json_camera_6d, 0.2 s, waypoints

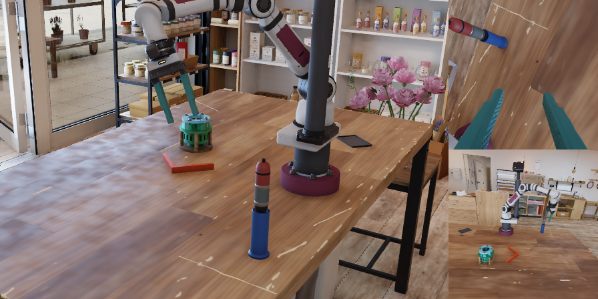R -98 -82 1395, 31 95 8, -92 28 27, 53. Camera 665, 3 -94 -33
{"arm": {"position": [-0.098, -0.082, 1.395], "rotation": [-0.232, 0.153, -0.961, -0.922, 0.279, 0.268], "gripper": 0.053}}

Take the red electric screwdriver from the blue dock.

{"arm": {"position": [-0.070, -0.068, 1.356], "rotation": [-0.192, 0.237, -0.952, -0.939, 0.238, 0.248], "gripper": 0.056}}
